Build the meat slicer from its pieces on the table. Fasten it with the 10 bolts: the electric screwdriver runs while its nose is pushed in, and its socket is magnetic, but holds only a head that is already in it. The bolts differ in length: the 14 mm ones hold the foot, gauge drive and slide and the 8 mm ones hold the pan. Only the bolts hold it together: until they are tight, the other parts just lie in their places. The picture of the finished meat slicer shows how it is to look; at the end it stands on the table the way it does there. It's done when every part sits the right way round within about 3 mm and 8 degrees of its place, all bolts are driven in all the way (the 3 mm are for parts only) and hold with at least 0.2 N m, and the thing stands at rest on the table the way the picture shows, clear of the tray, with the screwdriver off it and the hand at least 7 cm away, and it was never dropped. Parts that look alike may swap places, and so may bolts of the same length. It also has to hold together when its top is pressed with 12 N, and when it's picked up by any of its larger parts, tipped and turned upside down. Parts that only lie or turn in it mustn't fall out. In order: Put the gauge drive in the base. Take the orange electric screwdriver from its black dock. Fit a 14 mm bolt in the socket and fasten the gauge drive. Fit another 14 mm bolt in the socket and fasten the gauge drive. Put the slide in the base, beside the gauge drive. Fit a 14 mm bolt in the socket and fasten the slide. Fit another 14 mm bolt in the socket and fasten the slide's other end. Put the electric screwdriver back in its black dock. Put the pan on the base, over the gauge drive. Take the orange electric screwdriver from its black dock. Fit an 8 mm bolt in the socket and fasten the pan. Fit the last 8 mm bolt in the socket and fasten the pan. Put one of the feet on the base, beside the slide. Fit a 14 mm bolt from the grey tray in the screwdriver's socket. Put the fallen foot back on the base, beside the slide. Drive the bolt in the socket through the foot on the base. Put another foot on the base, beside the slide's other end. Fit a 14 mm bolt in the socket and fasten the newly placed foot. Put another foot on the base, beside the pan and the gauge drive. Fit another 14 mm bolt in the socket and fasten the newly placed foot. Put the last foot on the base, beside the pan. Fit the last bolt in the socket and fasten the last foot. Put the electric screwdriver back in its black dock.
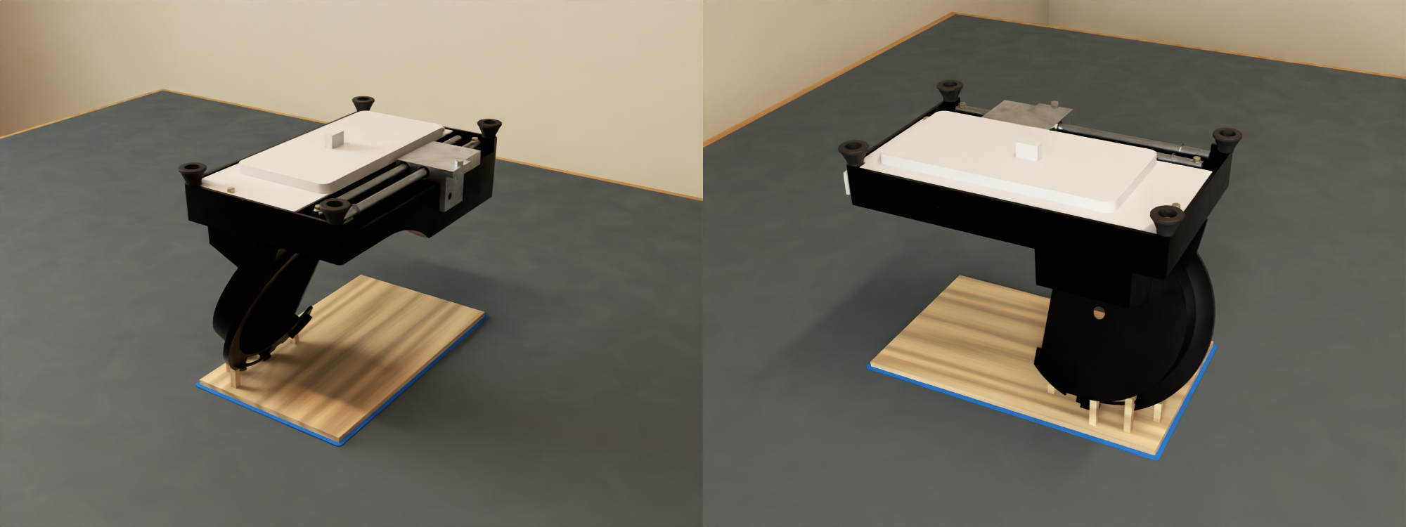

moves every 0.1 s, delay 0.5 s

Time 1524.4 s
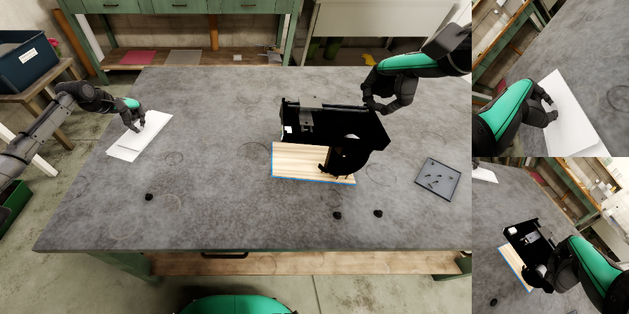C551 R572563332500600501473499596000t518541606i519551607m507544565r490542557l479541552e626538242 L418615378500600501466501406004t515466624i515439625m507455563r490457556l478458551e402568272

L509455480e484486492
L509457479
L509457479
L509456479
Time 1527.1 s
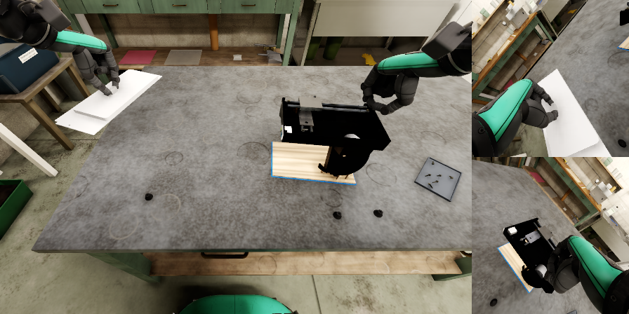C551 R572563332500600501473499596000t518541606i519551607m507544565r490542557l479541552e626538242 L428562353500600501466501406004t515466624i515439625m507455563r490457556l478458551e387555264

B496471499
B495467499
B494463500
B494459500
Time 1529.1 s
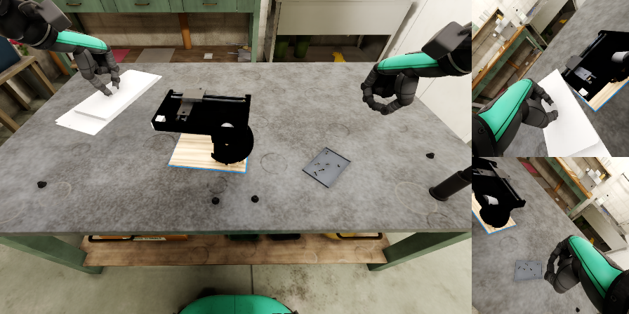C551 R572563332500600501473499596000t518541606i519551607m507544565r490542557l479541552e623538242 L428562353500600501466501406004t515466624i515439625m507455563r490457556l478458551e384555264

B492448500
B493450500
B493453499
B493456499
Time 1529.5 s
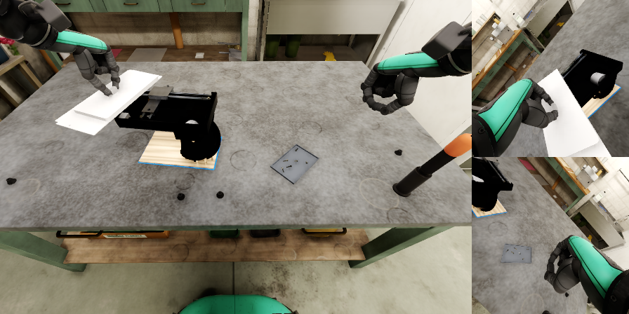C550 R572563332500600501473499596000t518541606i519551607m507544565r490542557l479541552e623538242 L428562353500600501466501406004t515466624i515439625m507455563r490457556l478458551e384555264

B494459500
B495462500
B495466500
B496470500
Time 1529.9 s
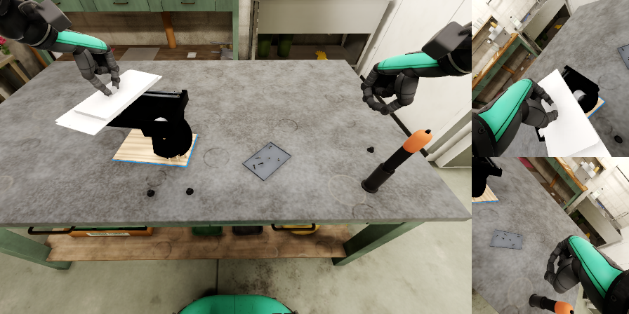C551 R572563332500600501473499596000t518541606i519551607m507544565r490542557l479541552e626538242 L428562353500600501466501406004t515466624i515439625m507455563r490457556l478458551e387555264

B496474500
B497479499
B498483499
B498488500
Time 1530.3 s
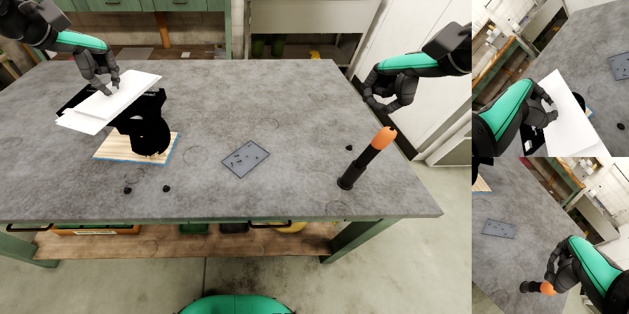C551 R572563332500600501473499596000t518541606i519551607m507544565r490542557l479541552e624538242 L428562353500600501466501406004t515466624i515439625m507455563r490457556l478458551e385555264

B498492500
hold
hold
hold
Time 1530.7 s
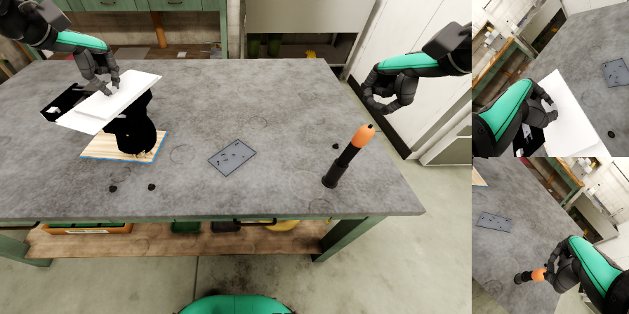C551 R571563332500600501473499596000t518541606i519551607m507544565r490542557l479541552e625538242 L428562353500600501466501406004t515466624i515439625m507455563r490457556l478458551e386555264

hold
hold
hold
hold
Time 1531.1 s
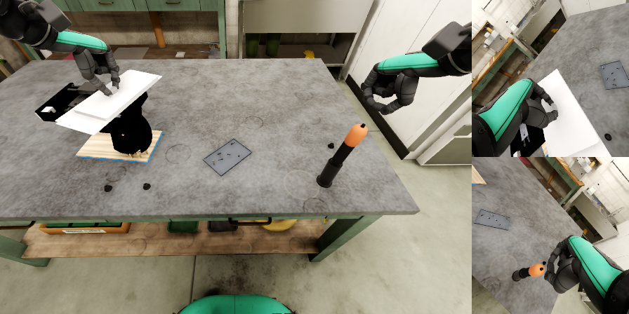C551 R572563332500600501473499596000t518541606i519551607m507544565r490542557l479541552e626538242 L428562353500600501466501406004t515466624i515439625m507455563r490457556l478458551e387555264

hold
hold
hold
hold
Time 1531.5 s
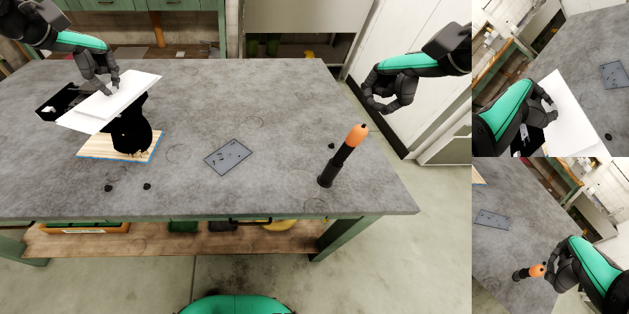C551 R572563332500600501473499596000t518541606i519551607m507544565r490542557l479541552e626538242 L428562353500600501466501406004t515466624i515439625m507455563r490457556l478458551e387555264

hold
hold
hold
hold
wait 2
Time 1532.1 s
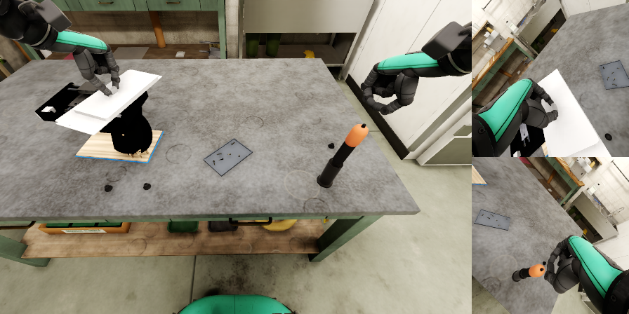C551 R572563332500600501473499596000t518541606i519551607m507544565r490542557l479541552e626538242 L428562353500600501466501406004t515466624i515439625m507455563r490457556l478458551e387555264

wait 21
L501498500500499500500
L505494503500495500500
L510488506500490500500
L517481510500483500500
L522475513500478500500
L524471514500474500500
L520473514501472500500
L509483512501472500500
L494494510500472500500
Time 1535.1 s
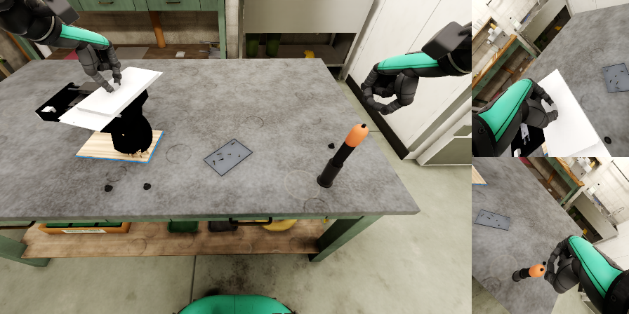C551 R572563332500600501473499596000t518541606i519551607m507544565r490542557l479541552e626538242 L430560354500600501474501404004t515466624i515439625m507455563r490457556l478458551e389554267

L478507508500472501500
L467515507501472501500
L461520506500471500500
L460520506500472500500
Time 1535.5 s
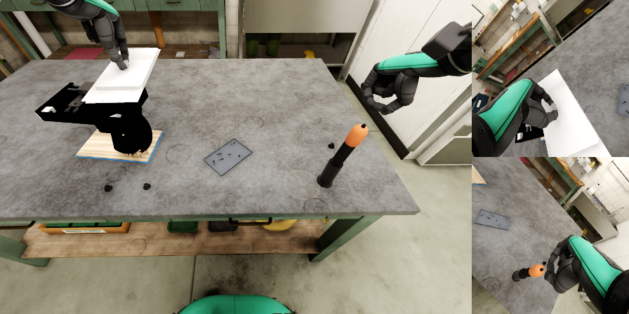C551 R572563332500600501473499596000t518541606i519551607m507544565r490542557l479541552e626538242 L439549360501600501511501401004t515466624i515439625m507455563r490457556l478458551e399549279

L461520506500472500500
L462520506500472500500
L462521507500472501500e503499503
L462521507500472501500
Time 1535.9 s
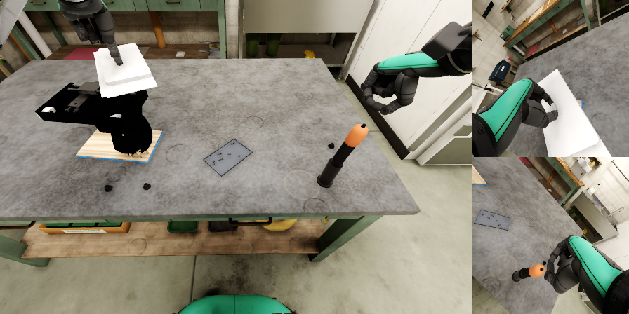C551 R572563332500600501473499596000t518541606i519551607m507544565r490542557l479541552e626538242 L432551364500600502551501414004t516466624i515439625m507455563r490457556l478458551e403548282

L463520506501474501500
L469518505501477500500
L477513503500483500500
L486507501500490500500
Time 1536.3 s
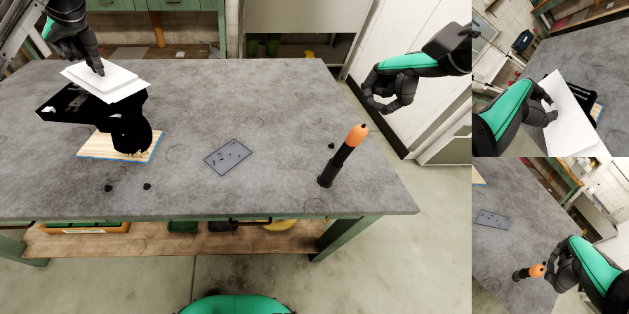C551 R572563332500600501473499596000t518541606i519551607m507544565r490542557l479541552e626538242 L414559367500600501582500443004t516466624i515439625m507455563r490457556l478458551e403549282

L494503500
L499501500500499501500
hold
hold
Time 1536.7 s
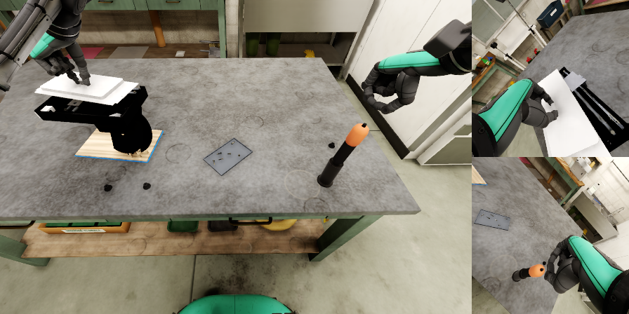C551 R572563331500600501473499596000t518541606i519551607m507544565r490542557l479541552e626538242 L399568370499600502598501478004t516466624i515439625m507455563r490457556l478458551e406548284

hold
hold
hold
hold
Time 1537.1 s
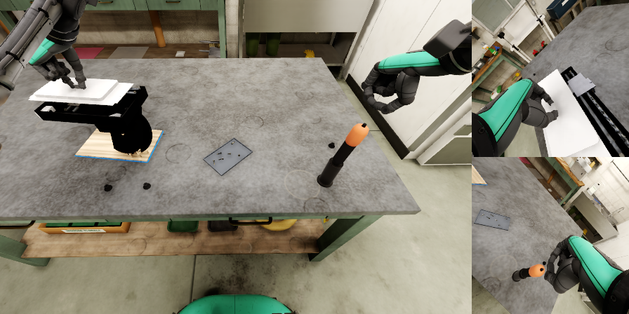C551 R572563331500600501473499596000t518541606i519551607m507544565r490542557l479541552e626538242 L395570370499600501599501487004t516466624i515439625m507455563r490457556l478458551e408548286

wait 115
L500501499
L500505499501500500500
L500509498
L500513498
L500513499
L500511500
L500506500
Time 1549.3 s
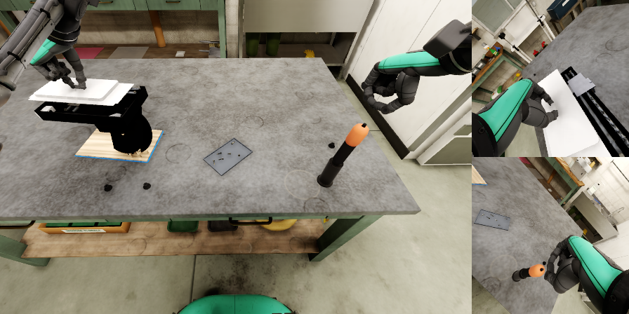C551 R572563331500600501473499596000t518541606i519551607m507544565r490542557l479541552e626538242 L395571370499600501599502487004t516466624i515439625m507455563r490457556l478458551e407548285

hold
L500500499
hold
hold
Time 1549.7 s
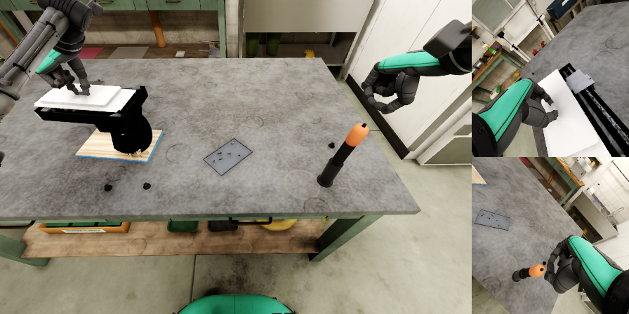C551 R572563331500600501473499596000t518541606i519551607m507544565r490542557l479541552e626538242 L395576370499600502599502487004t516466624i515439625m507455563r490457556l478458551e407551284

hold
hold
hold
hold
hold
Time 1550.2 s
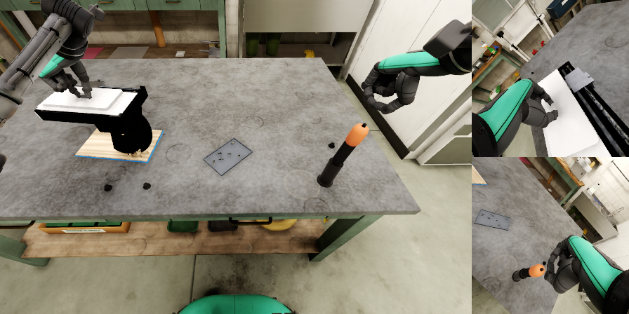C551 R572563331500600501473499596000t518541606i519551607m507544565r490542557l479541552e626538242 L395577370499600502599502487004t516466624i515439625m507455563r490457556l478458551e406552284

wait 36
L500500501501499500500
L500500502
hold
L500500501
L500501500
L500501500
L500501500
L501501500
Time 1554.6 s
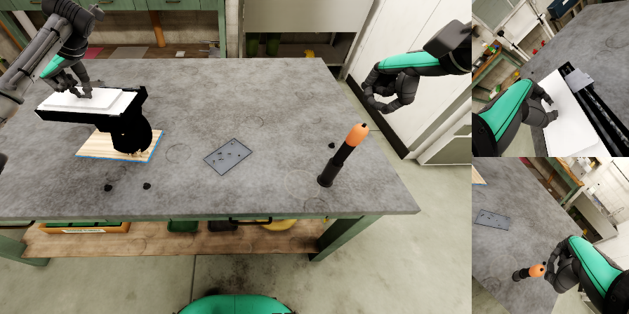C551 R572563331500600501473499596000t518541606i519551607m507544565r490542557l479541552e626538242 L395578370499600503599502488004t516466624i515439625m507455563r490457556l478458551e407552284

L501501499
L500501498
hold
L499500498
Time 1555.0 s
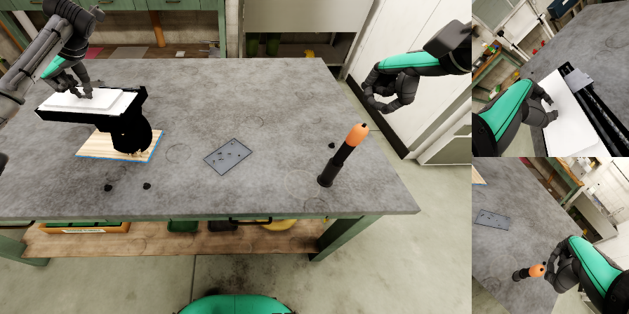C551 R572563331500600501473499596000t518541606i519551607m507544565r490542557l479541552e626538242 L395578371499600503599502488004t516466624i515439625m507455563r490457556l478458551e407552284

L500500498
L500500498
L499500498
L499500498t501484495
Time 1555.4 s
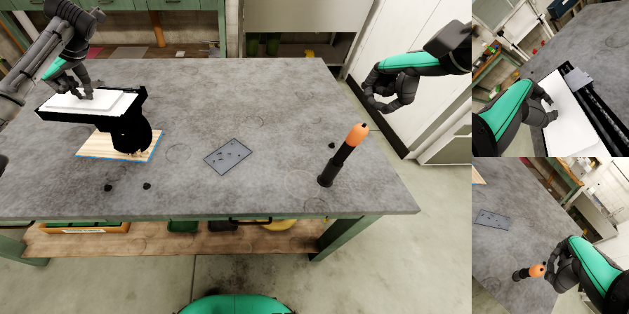C551 R572563331500600501473499596000t518541606i519551607m507544565r490542557l479541552e626538242 L395579370499600503599502488004t516466624i515439625m507455563r490457556l478458551e407552284

hold
L500501499
hold
L500501500
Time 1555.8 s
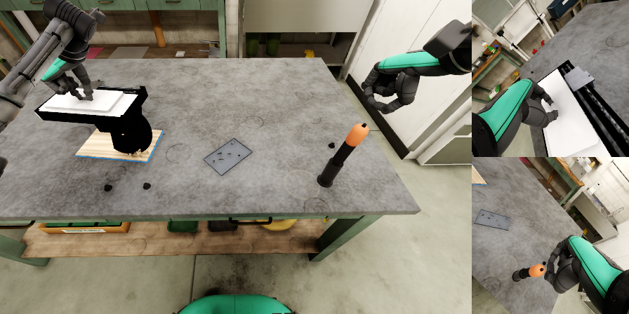C551 R572563331500600501473499596000t518541606i519551607m507544565r490542557l479541552e626538242 L395579369499600503599502488004t516466624i515439625m507455563r490457556l478458551e406553283

hold
Lt501485495
Lt501490496i502509497
hold
Lt501490496
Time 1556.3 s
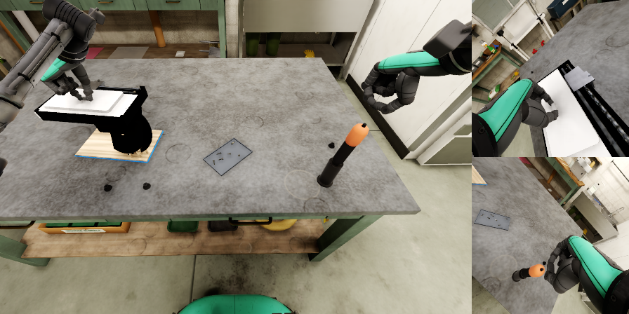C551 R572563331500600501473499596000t518541606i519551607m507544565r490542557l479541552e626538242 L395579369499600503599502488004t516466624i515439625m507455563r490457556l478458551e406553283

Li501510496e522522504
Lt501490496
hold
hold
hold
